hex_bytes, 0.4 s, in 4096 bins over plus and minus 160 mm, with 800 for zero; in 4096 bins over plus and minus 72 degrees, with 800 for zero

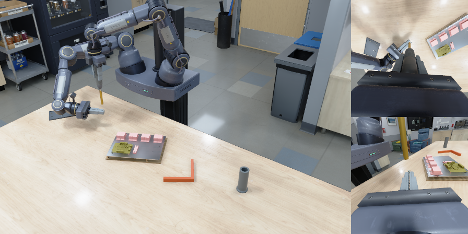R -404 908 1458, 99 13 -3, -4 1 -100, 2. L -395 704 1459, -2 100 -1, 68 1 -73, 31. Base. Camera 1007, -1 54 84, 100 2 0

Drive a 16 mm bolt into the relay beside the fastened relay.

800800800800800800FFF7FD802868800800800FFF800800800
